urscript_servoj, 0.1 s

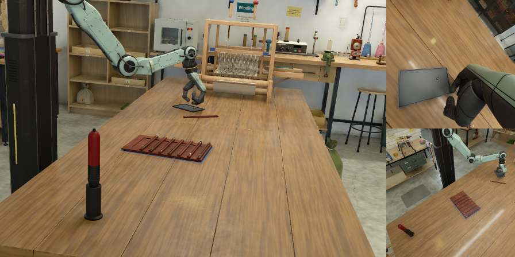R joints -48 34 72 -11 -95 23, 505 448 44, -33 -22 -92, 87 31 -38, 2, tips 22 41 128, 24 72 131, 8 52 90, -13 49 79. Torso joints 610. Base. Camera 1140 -1741 566, -26 93 -28, 96 29 7
servoj([-0.8337, 0.5870, 1.2581, -0.1859, -1.6501, 0.4083])
rq_move(251)
set_thumb([0.022, 0.041, 0.128])
set_index([0.024, 0.072, 0.131])
set_middle([0.008, 0.052, 0.090])
set_ring([-0.013, 0.049, 0.079])
set_torso([0.610])
set_base([0.000, 0.000, 0.0000])

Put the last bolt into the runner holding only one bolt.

servoj([-0.8833, 0.6118, 1.2028, -0.3009, -1.6586, 0.6735])
rq_move(250)
set_thumb([0.022, 0.042, 0.129])
set_middle([0.007, 0.052, 0.089])
set_base([0.000, 0.000, 0.0001])
